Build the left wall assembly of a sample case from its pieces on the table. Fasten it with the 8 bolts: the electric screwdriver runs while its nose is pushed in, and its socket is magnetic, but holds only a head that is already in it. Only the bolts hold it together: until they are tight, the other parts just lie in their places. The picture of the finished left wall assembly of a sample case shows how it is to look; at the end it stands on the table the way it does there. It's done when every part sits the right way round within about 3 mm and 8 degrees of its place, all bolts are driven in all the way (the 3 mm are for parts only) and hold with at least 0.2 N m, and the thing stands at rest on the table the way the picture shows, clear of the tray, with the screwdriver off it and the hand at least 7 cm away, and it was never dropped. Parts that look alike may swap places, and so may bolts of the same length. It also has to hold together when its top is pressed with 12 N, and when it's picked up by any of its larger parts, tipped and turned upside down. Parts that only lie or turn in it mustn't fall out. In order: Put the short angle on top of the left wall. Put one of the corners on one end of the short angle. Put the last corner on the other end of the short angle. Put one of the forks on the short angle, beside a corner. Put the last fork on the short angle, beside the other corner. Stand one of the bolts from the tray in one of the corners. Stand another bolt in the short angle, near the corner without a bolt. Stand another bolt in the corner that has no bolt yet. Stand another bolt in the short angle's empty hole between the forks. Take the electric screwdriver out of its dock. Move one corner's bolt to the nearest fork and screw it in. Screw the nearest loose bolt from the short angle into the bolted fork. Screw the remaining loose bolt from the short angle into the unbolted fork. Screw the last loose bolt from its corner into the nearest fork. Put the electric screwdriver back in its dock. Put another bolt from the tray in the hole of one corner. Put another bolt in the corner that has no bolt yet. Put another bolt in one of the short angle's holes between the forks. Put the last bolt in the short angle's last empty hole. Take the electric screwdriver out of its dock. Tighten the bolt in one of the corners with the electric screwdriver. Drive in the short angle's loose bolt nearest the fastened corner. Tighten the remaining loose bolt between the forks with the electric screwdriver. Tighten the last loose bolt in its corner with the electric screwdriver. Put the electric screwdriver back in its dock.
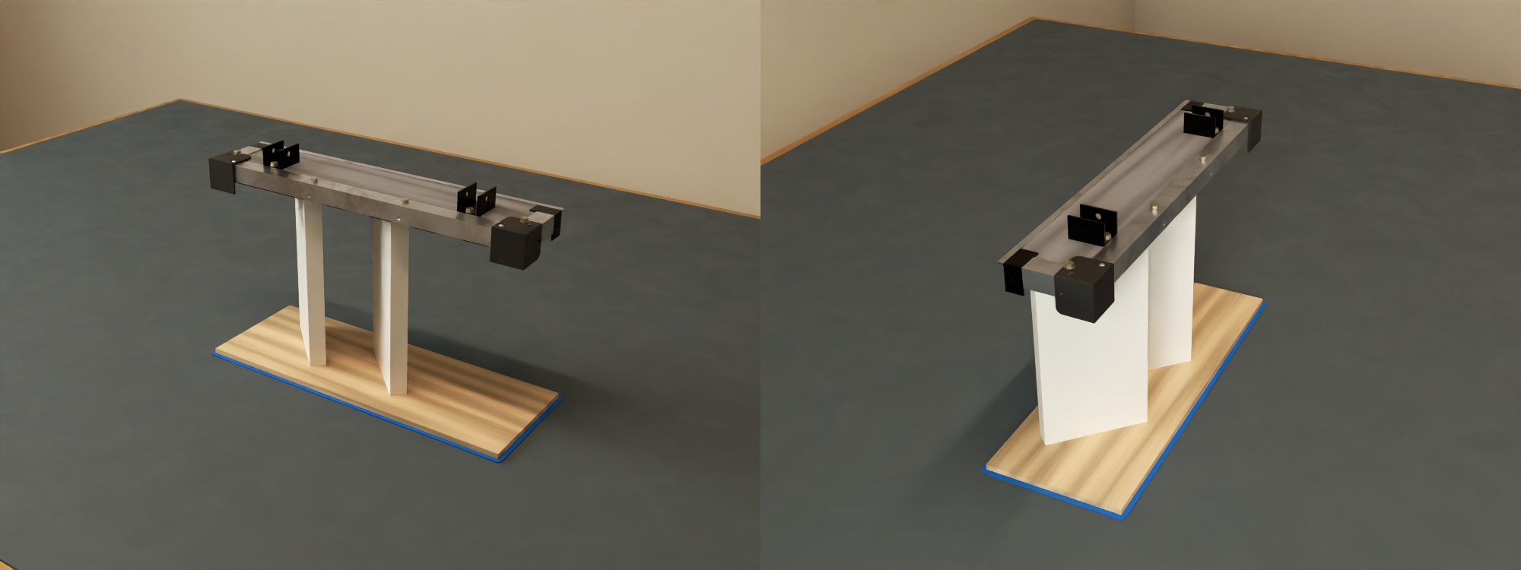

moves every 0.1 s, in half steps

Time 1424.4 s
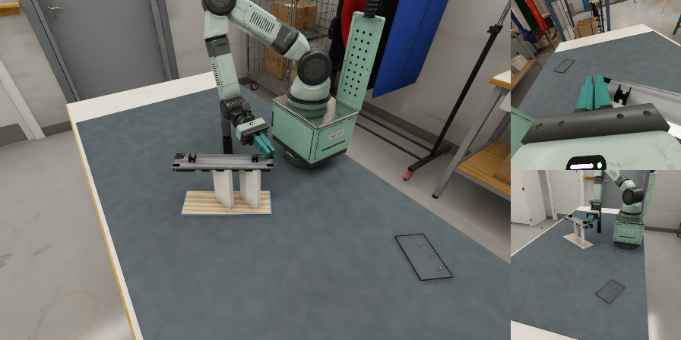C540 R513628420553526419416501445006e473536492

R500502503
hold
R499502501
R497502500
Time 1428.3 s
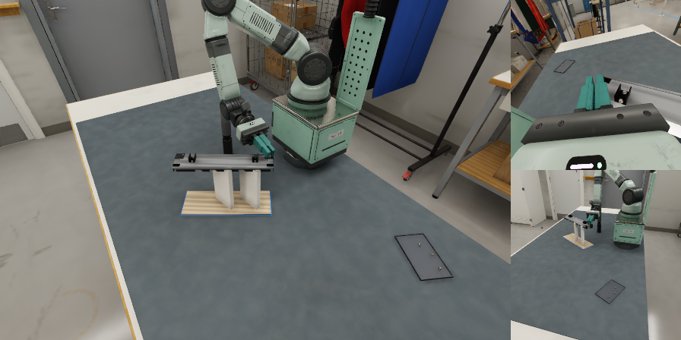C540 R513628420553525419416501445006e473536492

hold
hold
hold
hold
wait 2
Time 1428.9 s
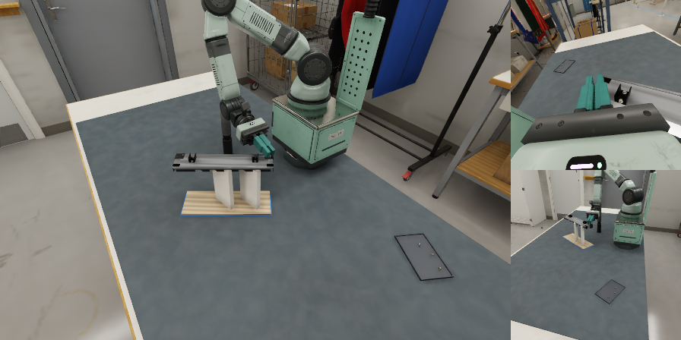C540 R513628420553525419416501445006e473536492

hold
hold
hold
hold
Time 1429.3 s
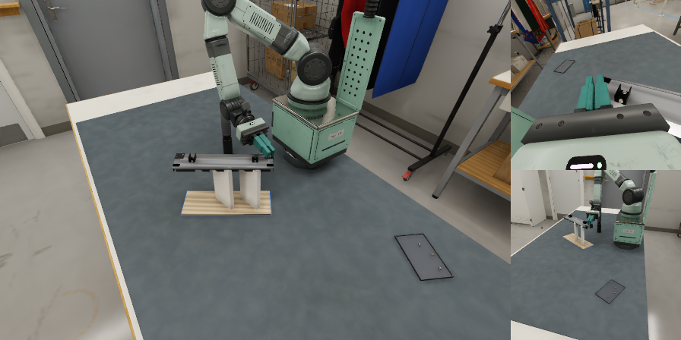C540 R513628420553525419416501445006e473536492

hold
hold
hold
hold
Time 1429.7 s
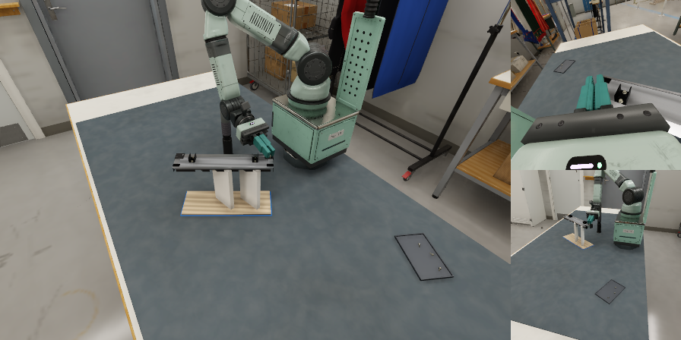C540 R513628420553525419416501445006e473536492

hold
hold
hold
hold
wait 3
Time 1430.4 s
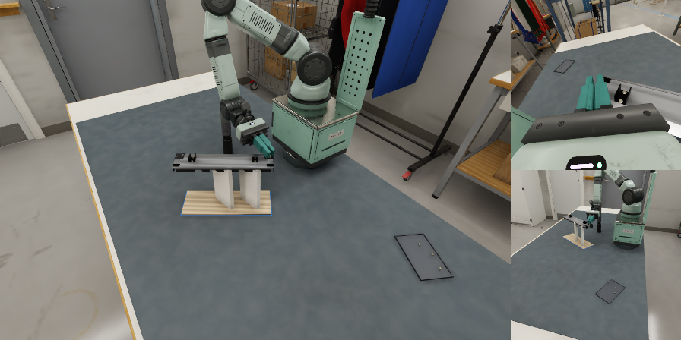C540 R513628420553525419416501445006e473536492

hold
hold
hold
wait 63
R500500500501500501500
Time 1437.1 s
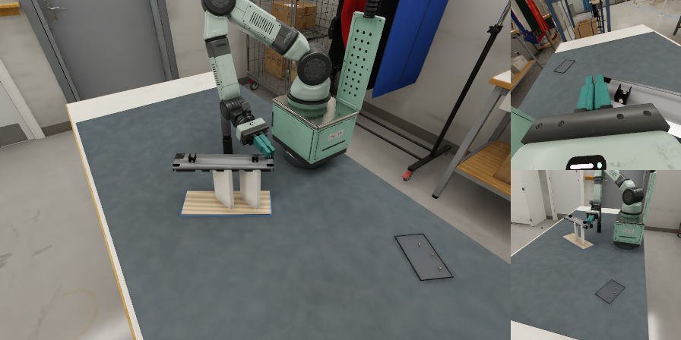C540 R513628420553525419416501445006e473536492

R499502501
hold
hold
R499500501
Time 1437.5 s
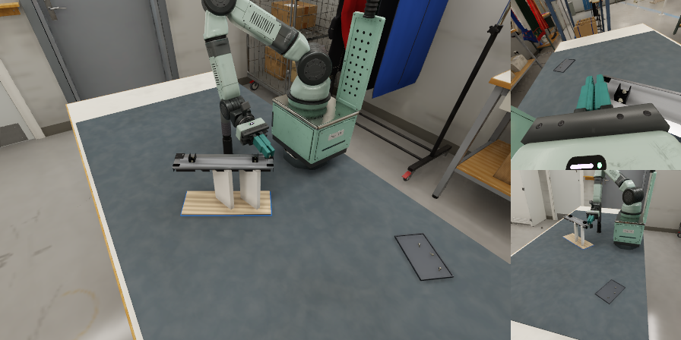C540 R513628420553526420416501445006e473536492

hold
R497502500
R499502499
hold
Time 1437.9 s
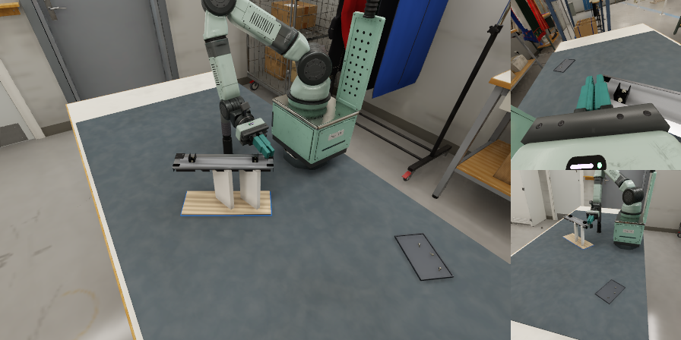C540 R513628420554526420417501445006e473536492

hold
R500502500
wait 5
R500502500
hold
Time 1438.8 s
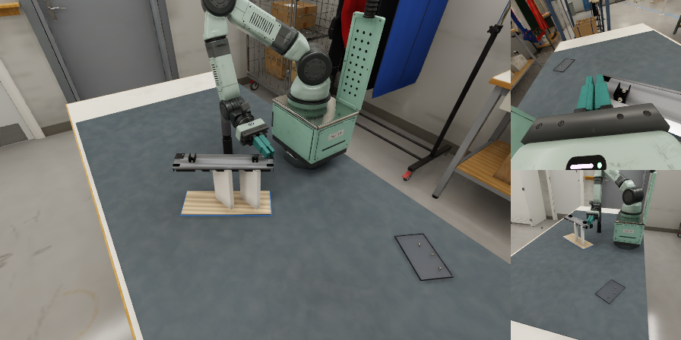C540 R513629420553526420416501445006e473536492

hold
hold
R500502500
hold
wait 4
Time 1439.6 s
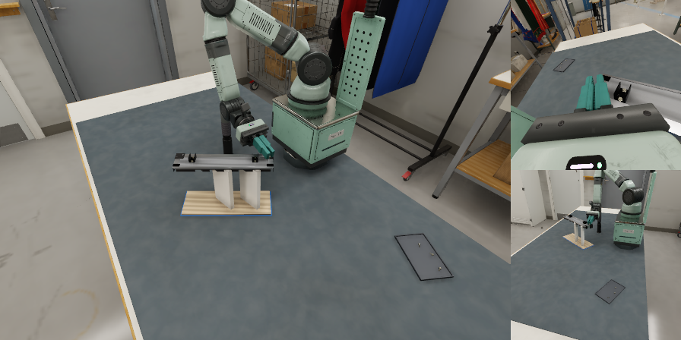C540 R513629420553526420417501445006e472537492

Re504496483
hold
hold
hold
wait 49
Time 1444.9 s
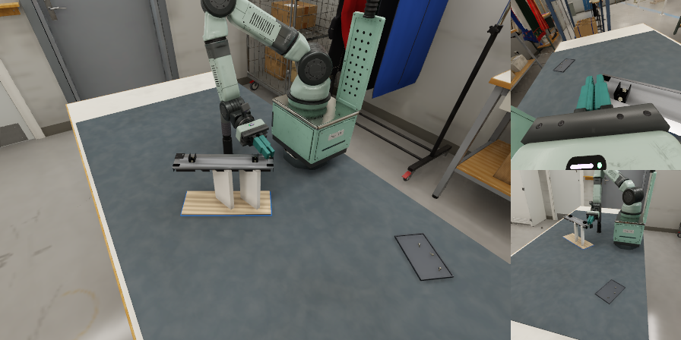C540 R513629420554526420417501445006e473536490

R499500501500500500514
R499502501500500500503
hold
R501502501
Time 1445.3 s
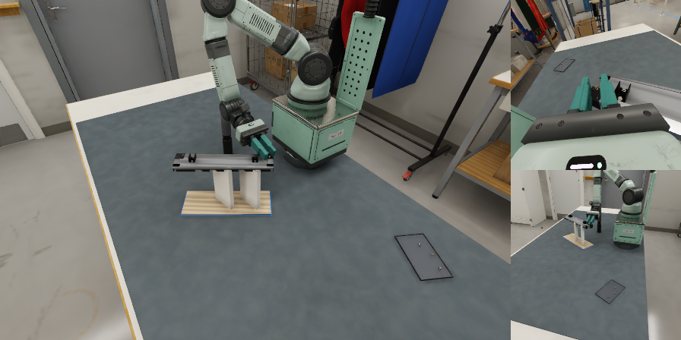C540 R513629420554525420417501445014e473536490

hold
hold
hold
hold
hold
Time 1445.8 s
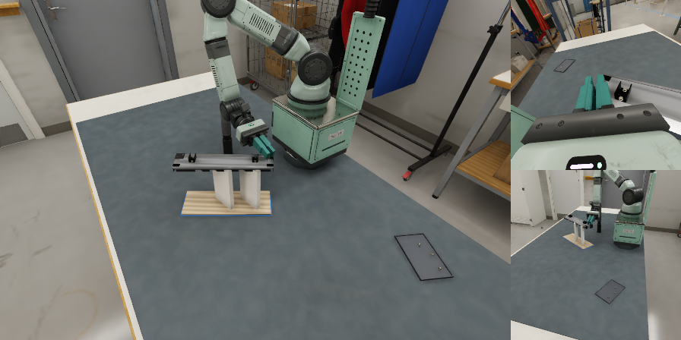C540 R513629420554525420417501445009e473536490

hold
hold
hold
hold
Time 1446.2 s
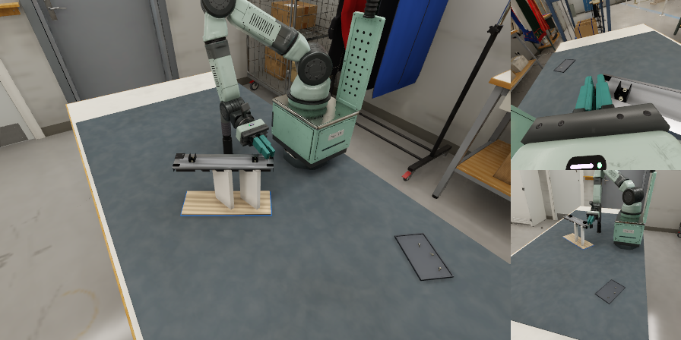C540 R513629420554525420417501445009e473536490

hold
hold
hold
hold
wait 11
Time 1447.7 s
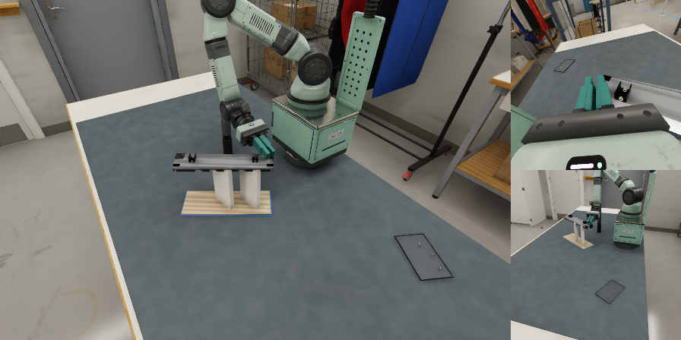C540 R513629420554525420417501445009e473536490

hold
hold
hold
hold
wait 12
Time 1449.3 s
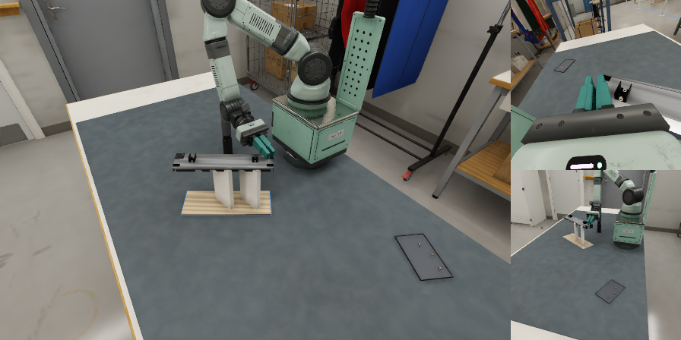C540 R513629420554525420417501445009e473536490

hold
hold
hold
hold
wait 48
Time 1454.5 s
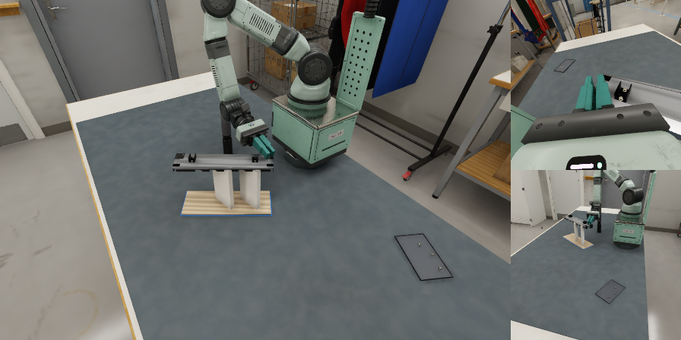C540 R513629420554525420417501445009e473536490

R499498501
R497490503
R501476499500496503514
R513462491501490504500
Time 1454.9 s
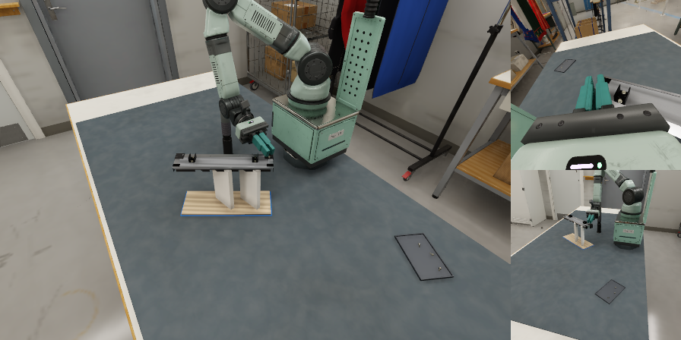C540 R513626420555526420418500443009e474534490

R535458476502478511500
R562468458505464517500
R584478443506452522500
R594488437504448523500
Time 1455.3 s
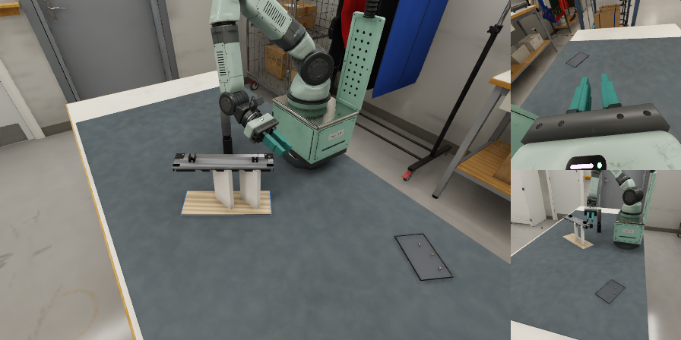C540 R526620412570536438436493424022e484523479

R595494438503446524500
R595502447503446524500
R595508453502446526500
R592516455502446526500
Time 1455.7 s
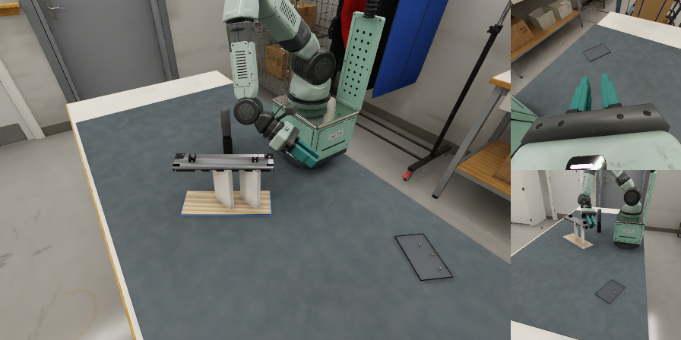C540 R543620402580549464466487407022e495519460

R590522457500446527500
R588526461499448525500
R588530466499448525500
R589534468497448527500
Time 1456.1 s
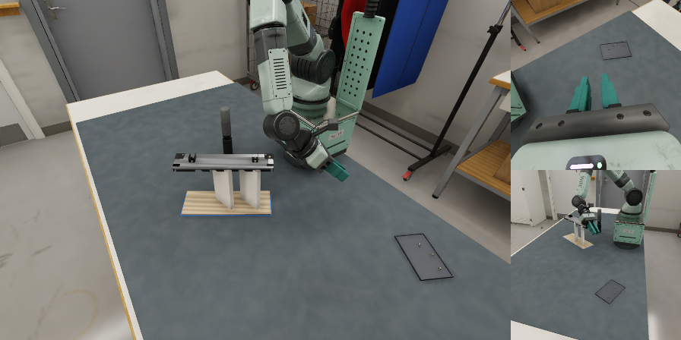C540 R564627393576565499512484402022e509521442

R591538469494448527500
R591542469493448528500
R589546471490448528500
R586548470489450529500
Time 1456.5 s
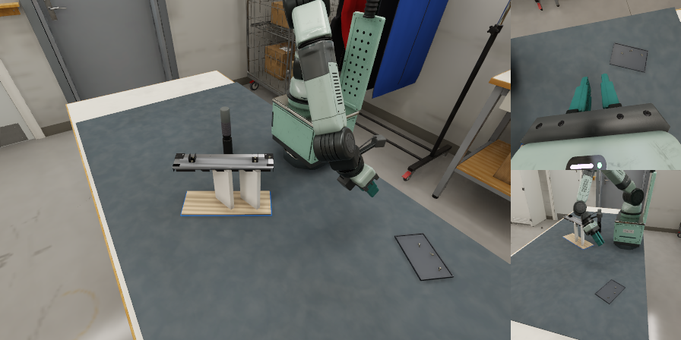C540 R583636387558579520550485415022e528526426

R584552473487452528500
R586554476484452528500
R588558478482450527500
R589562476479450527500
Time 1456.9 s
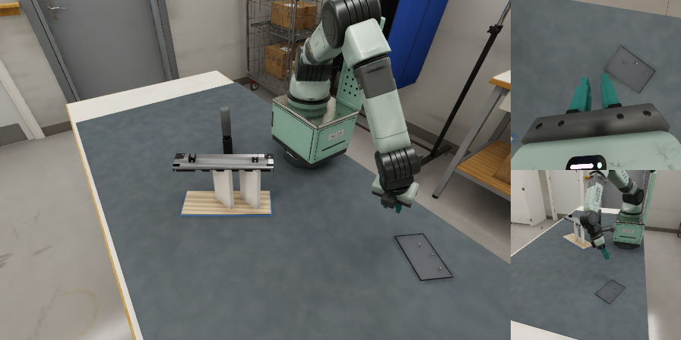C540 R601647382533591527579489440022e552534417

R585564477477452526500
R586564482476452524500
R583566482473454521500
R576568483472458520500
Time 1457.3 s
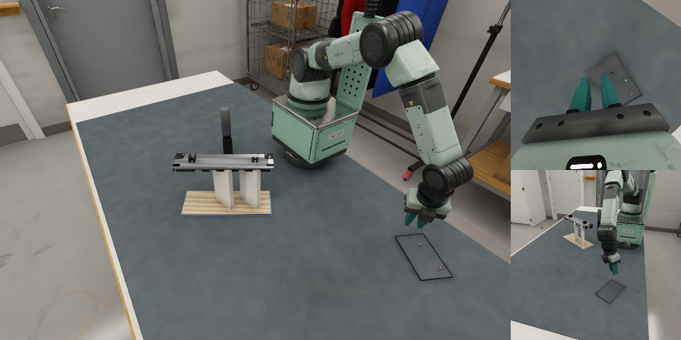C540 R618661378510598517595496471022e576544415

R565566485477464516500
R543558491482476510500
R520548495491488505500
R508536500496496501500
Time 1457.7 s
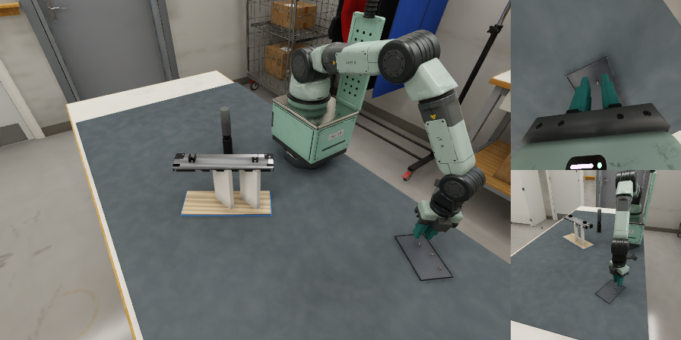C540 R626672377501600508599501486022e590554416

R501524501
R500514500
R499510499
hold
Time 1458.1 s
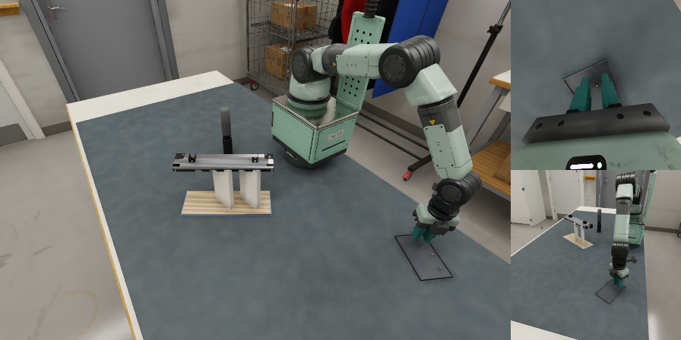C540 R626675377501600508599500486022e591556416

hold
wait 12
R500500500500500500503
R500506500
R500510500499500501500
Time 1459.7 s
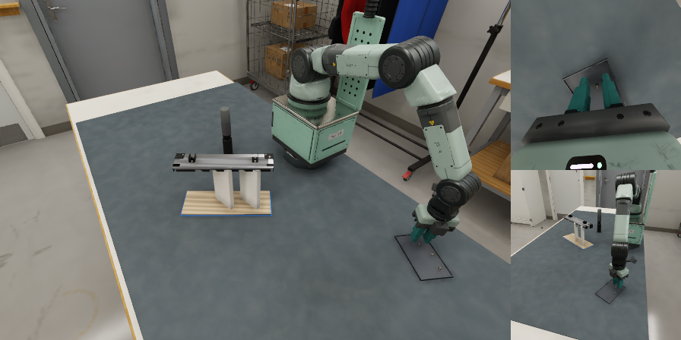C540 R626675377501600508599500486025e591557416

R500512500499500501495
R500510500
R500510500
R500508500
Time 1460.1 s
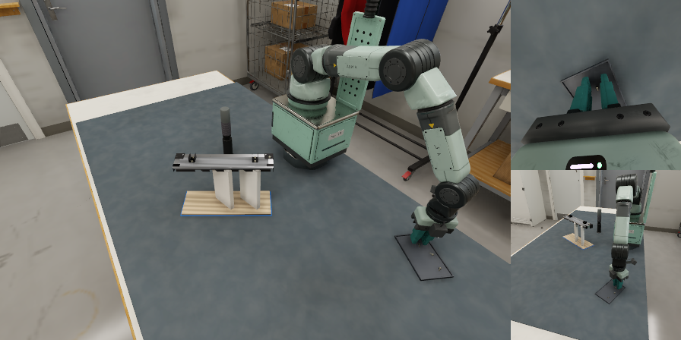C540 R626678377500600507599501486020e592558415

R500506500
R500506500
R500506500
R500506500
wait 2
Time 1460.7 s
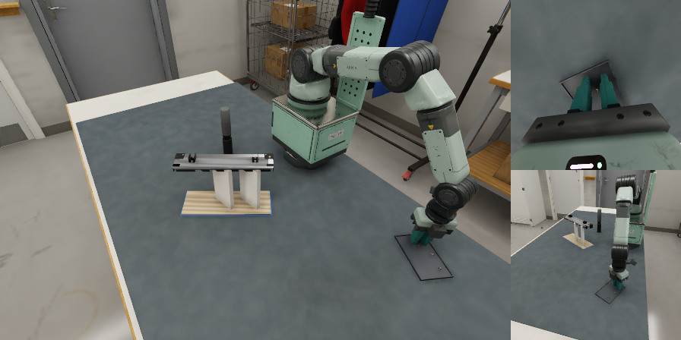C540 R626678377501600507599501486020e592559415

R500500500
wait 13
R500500500500500500480
hold
R501502499
hold
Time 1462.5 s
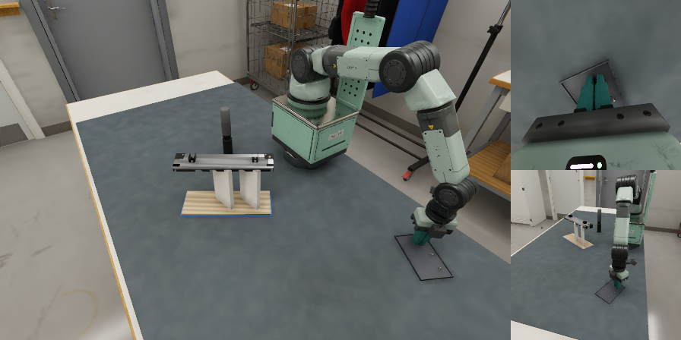C540 R626678377500600507599501486006e592559415

hold
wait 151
R500498500
R500490500
R494478503501502499500
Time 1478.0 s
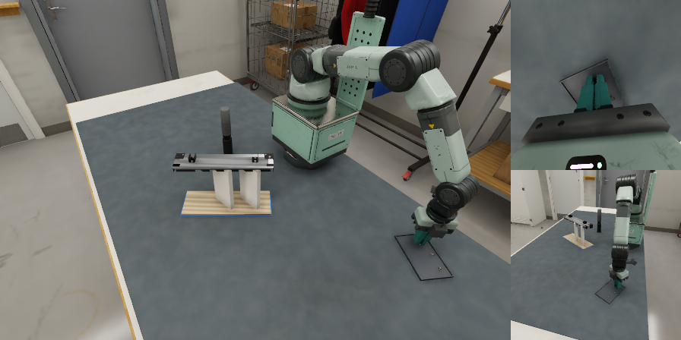C540 R626677377501600507599500486006e592559415

R479462503503506500500
R456454505507514499500
R430448503511522498500
R411450505514530495500
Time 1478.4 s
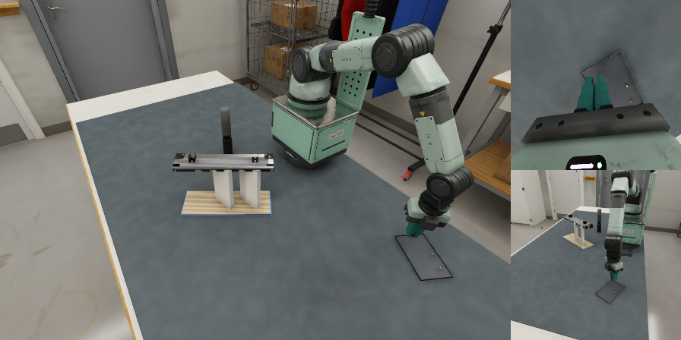C540 R615668377503599512597500474006e585550415

R403450506516532494500
R403452512516532494500
R401450516516534494500
R398450519516536494500
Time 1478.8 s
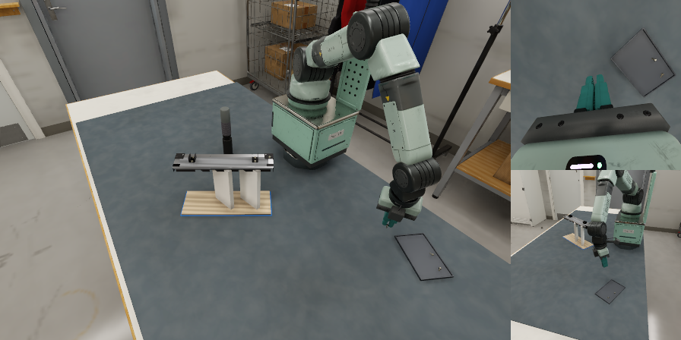C540 R595657380512597521587500451006e568540415

R401450519516538491500
R405450521515538489500
R405450523515538487500
R407452528515538487500
